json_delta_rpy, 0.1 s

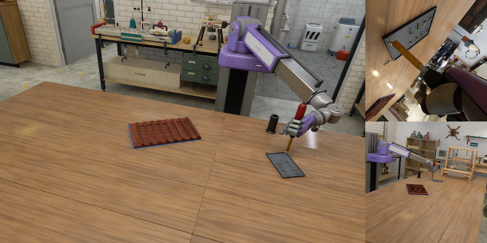R 661 220 130, -11 -99 -10, 98 -9 -20, 0, tips 36 64 103, 19 31 74, 5 29 74, -8 26 68, -20 28 66. Base. Camera 1623 38 663, -83 -20 -52, -27 96 5

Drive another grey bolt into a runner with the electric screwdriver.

{"arm": {"position": {"x": -0.2, "y": -0.3, "z": 2.0}}}
